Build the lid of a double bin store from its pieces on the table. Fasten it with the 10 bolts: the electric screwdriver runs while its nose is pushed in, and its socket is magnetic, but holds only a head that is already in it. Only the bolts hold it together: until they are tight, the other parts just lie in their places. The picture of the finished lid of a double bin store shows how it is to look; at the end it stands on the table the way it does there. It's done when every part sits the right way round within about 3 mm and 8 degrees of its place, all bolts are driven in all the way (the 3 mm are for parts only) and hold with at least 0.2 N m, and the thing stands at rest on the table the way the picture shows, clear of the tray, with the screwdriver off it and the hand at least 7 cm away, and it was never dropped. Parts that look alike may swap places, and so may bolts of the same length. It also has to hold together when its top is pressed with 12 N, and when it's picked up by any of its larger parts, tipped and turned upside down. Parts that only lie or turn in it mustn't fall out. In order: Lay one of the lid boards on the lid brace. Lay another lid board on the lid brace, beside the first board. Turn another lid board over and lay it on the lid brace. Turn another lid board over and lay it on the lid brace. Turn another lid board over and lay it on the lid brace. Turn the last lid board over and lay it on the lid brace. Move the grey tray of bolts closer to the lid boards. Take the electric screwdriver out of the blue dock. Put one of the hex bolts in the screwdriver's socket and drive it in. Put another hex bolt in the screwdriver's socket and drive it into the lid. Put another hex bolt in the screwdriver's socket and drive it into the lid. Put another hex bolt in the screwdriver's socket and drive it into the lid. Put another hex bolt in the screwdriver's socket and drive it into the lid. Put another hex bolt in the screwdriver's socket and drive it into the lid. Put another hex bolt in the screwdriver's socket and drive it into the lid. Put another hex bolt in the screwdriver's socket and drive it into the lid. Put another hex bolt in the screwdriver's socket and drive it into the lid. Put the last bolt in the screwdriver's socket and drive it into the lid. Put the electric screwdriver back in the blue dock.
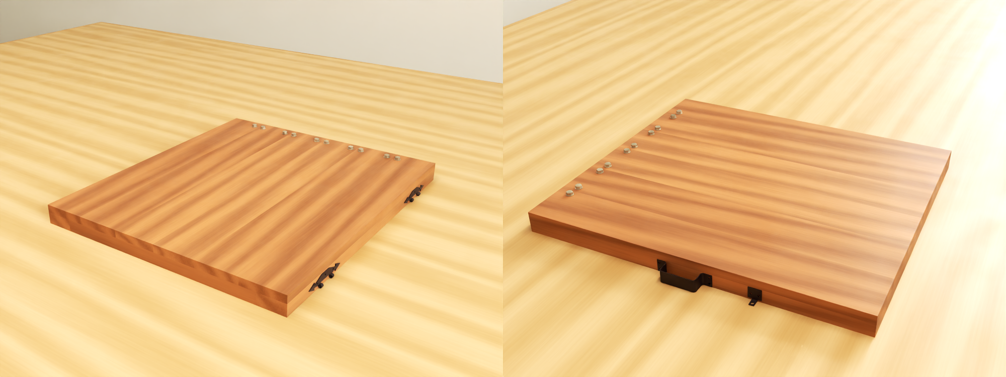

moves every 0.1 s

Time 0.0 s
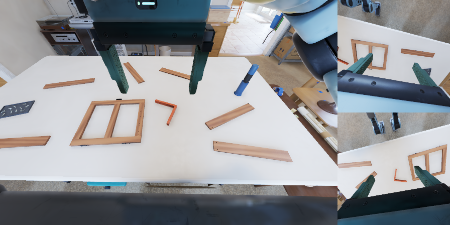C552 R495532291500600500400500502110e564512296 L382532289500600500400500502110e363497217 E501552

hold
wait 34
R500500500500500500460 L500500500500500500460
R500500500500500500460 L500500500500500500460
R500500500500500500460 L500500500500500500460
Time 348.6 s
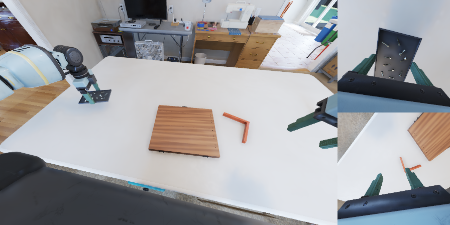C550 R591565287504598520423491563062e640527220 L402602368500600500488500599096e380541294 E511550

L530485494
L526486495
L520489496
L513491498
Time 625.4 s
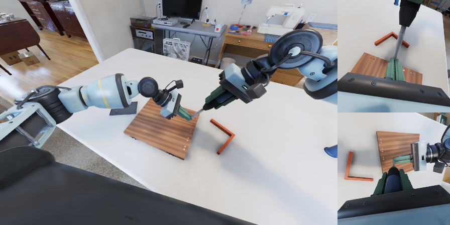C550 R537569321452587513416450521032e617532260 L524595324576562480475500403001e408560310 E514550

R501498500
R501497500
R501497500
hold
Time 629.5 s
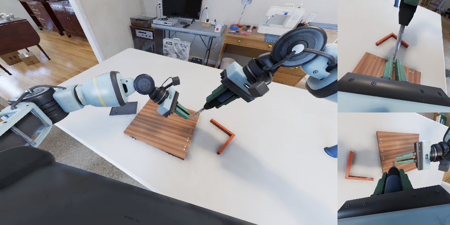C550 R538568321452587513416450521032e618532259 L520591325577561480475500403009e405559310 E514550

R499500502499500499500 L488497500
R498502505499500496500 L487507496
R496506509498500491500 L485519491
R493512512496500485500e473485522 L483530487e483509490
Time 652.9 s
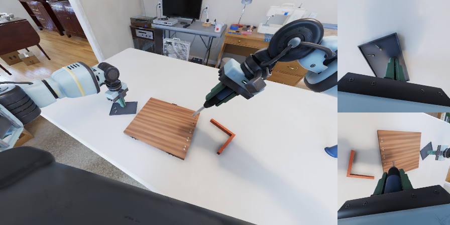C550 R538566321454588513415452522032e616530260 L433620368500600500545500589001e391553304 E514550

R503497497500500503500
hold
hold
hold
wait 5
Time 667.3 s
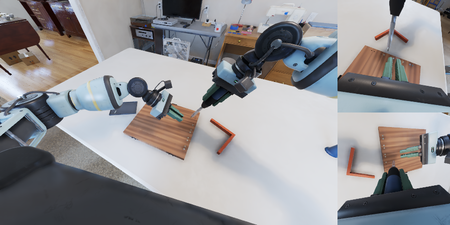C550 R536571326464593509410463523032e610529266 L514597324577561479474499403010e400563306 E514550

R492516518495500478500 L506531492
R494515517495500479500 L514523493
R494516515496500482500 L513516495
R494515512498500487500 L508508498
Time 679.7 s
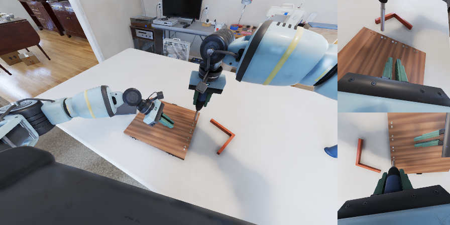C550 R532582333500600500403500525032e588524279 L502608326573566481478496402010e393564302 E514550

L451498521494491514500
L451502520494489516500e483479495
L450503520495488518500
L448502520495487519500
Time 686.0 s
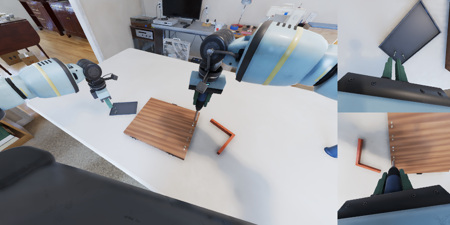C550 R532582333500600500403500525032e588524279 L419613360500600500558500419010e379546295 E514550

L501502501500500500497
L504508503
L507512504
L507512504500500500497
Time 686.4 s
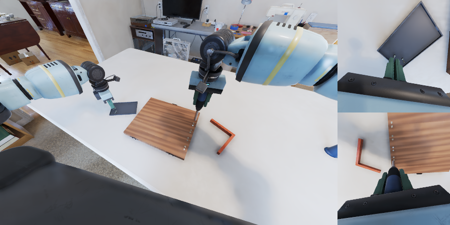C550 R532582333500600500403500525032e588524279 L421617361500600500558500419000e380547297 E514550

L505510502
L502507501
L500504500
L500502500
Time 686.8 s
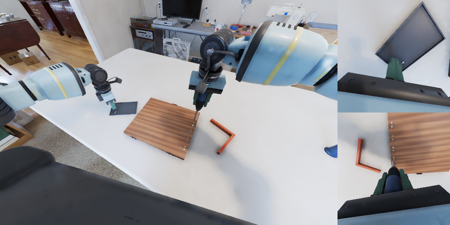C550 R532582333500600500403500525032e588524279 L422619362500600500558500419000e382549298 E514550

hold
hold
hold
hold
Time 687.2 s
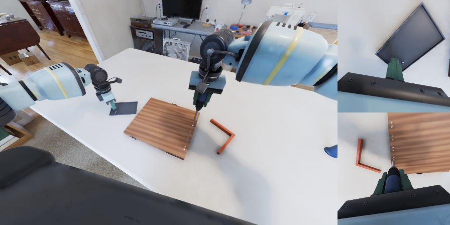C550 R532582333500600500403500525032e588524279 L422619362500600500558500419000e382549298 E514550

hold
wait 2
L502501501
L504501503
L506501505
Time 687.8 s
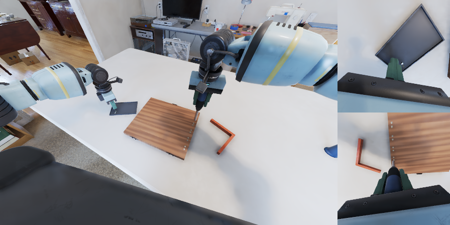C550 R532582333500600500403500525032e588524279 L423619363500600500558500419000e383549299 E514550

L506501505
L505501505
L504501505501500500514
L502496502501500500510
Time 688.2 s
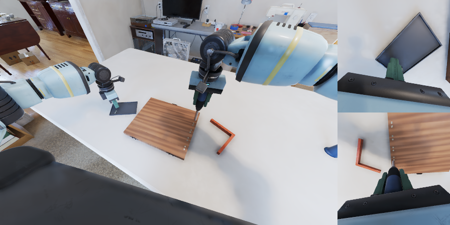C550 R532582333500600500403500525032e588524279 L425619365500600500558500419006e385549300 E514550

L499490498500500500500
L493486494
L488488491
L488491492
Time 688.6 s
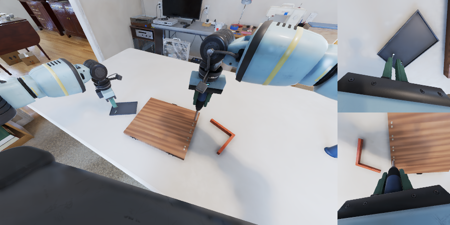C550 R532582333500600500403500525032e588524279 L422614363500600500558500419010e381548298 E514550

L491494494
L496497497
hold
L500500500
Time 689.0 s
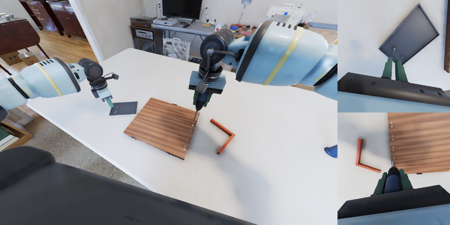C550 R532582333500600500403500525032e588524279 L420613361500600500558500419010e379547296 E514550

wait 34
R500498500 L500501500
R501491499 L502505502e503498503
R501483498500500501500 L505511505
R504479493502500508500 L506513506
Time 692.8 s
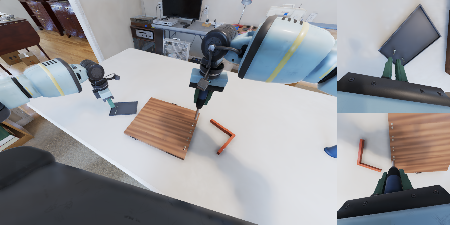C550 R533578332499600500403499525032e588522278 L421615362500600500558500419010e381547297 E514550

R507478487504500516500 L505514505500499500500
R509481484505500520500 L504511503
R509486483505500522500 L502508502
R508488484505500521500 L500504501
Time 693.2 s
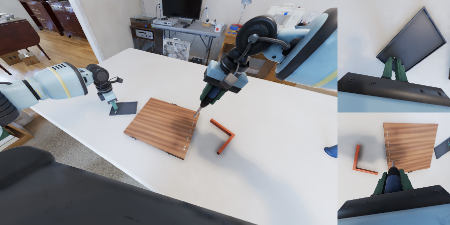C550 R536571326472596508407471524032e606525269 L422620364500600500559500419010e383549299 E514550

R507488486504500518500 L500502500500500500490
R506490488503500513500
R505493491502500508500
R503496495501500504500
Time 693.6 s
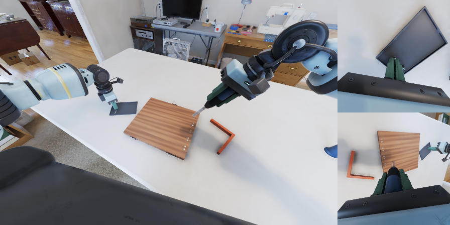C550 R538566321453587513415451522032e617531259 L422621364500600500559500419002e383549299 E514550

R501498498
hold
hold
hold
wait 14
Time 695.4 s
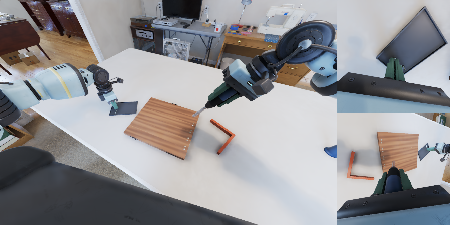C550 R539566320452587513416450522032e618531259 L422621364500600500559500419001e384549299 E514550

L500495500
L501487500
L510482496500502498500
L525483490499504496500
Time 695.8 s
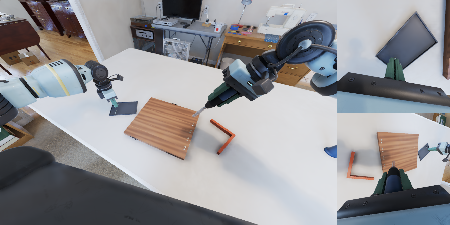C550 R539566320452587513416450522032e618531259 L426615362502600500557499418001e383548299 E514550

L537486486498506494500
L544490483498509491500e504498504
L546493481498511489500
L548493480499512487500
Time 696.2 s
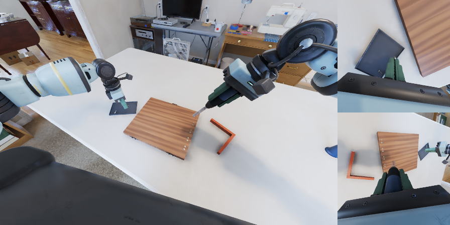C550 R539566320452587513416450522032e618531258 L445610355516599496544490411001e384547300 E514550

L548493481499512486500
L548494482499513485500
L549494482500514484500e507505504
L549492482501514483500
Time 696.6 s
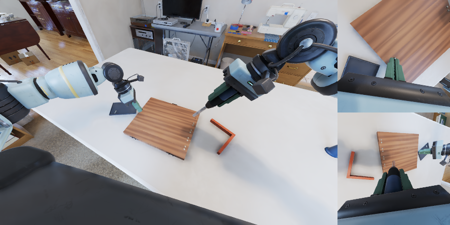C550 R539566320452587513416450522032e618531258 L467608346536593490521482404001e387550302 E514550

L549491482502513483500
L548492481503513483500
L548492481504513483500
L547491482504512483500e511511505
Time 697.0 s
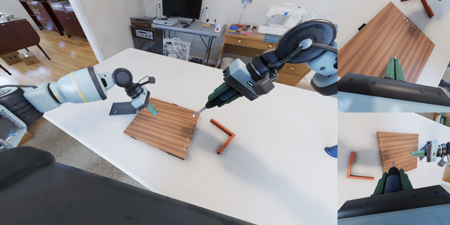C550 R539566320452587513416450522032e618531259 L488604338556581485497484401001e392555304 E514550

L547490482505510483500
L548490482505509485500
L548490482505509486500
L546491483505508487500
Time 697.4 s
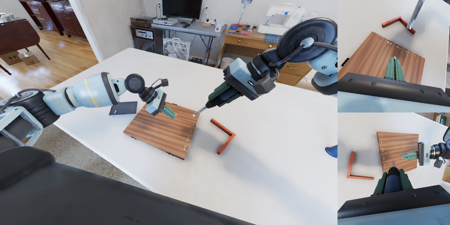C550 R539565320452587513416450522032e618531258 L509599330571568481480494402001e399560306 E514550

L541491484504506489500e520509506
L534490486503504492500
L524489490502502495500
L515490494
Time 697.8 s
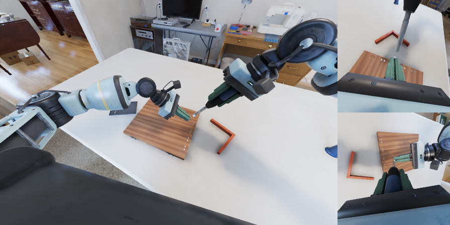C550 R539566320452587513416450522032e618531259 L522595324577561480475500403001e407563309 E514550

L507492497
L502496499
hold
hold
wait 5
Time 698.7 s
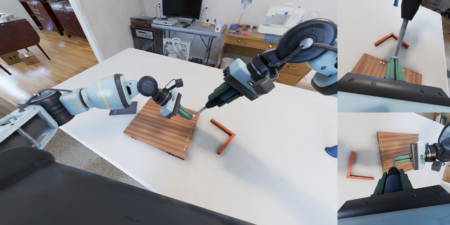C550 R539566320452587513416450522032e618531258 L524593324577561480475500403001e409563310 E514550

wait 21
R499501501
R498502501
R497503501
R498503500
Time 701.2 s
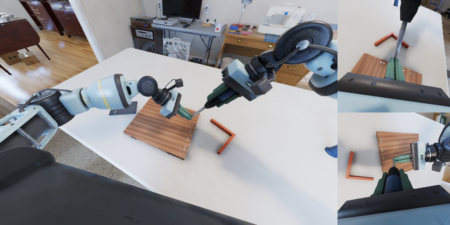C550 R538567321452587513416450522032e618531259 L524593324577561480475500403001e409563310 E514550

R498501500
R499500501
R500500502
R501501502500500501500
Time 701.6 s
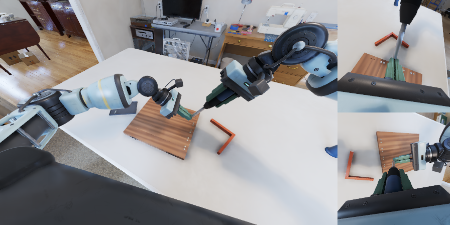C550 R538567321452587512416450522032e617531260 L523594324576561480475500403001e409563310 E514550

R501502500e501498498
hold
R499501498
hold
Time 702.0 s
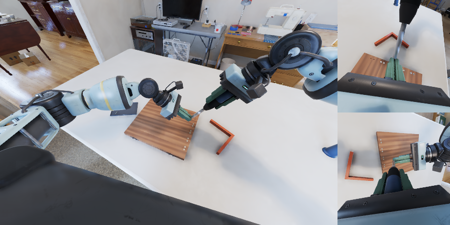C550 R538570321451586513416450522032e618533260 L524596325576561480475500403001e409564310 E514550

R498501500
R497502501
R496504502
R496505501
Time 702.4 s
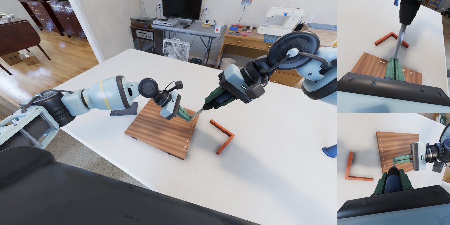C550 R537570321452587512416450522032e617533260 L523596325576562480475500403001e409564310 E514550

hold
R498504500
R498503500
hold
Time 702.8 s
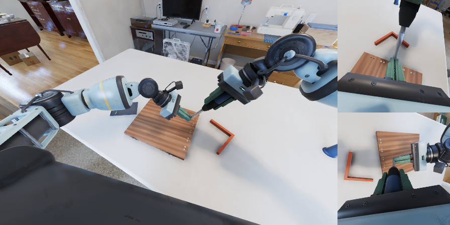C550 R537571321452587513416450522032e617534260 L523596325576562480475500403001e409564310 E514550

hold
R499501500
R500500500
R501498500
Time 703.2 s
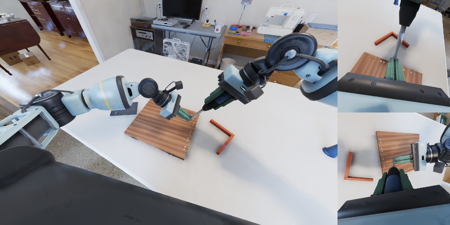C550 R537571321452587513416450522032e617533260 L523596325576562480475500403001e409564310 E514550

R500497500
R500498500
hold
hold
